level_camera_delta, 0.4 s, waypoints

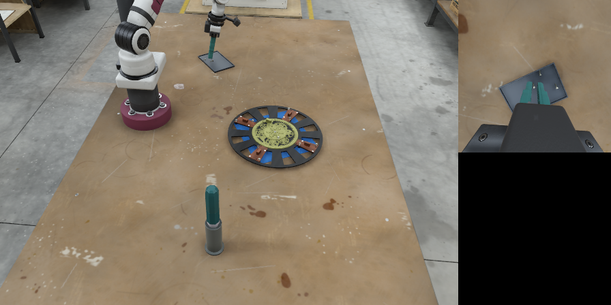R -75 765 1394, -18 98 0, -2 0 100, 11. Camera 1563, 0 69 72, 100 0 0

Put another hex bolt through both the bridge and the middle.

R500497499500494500500
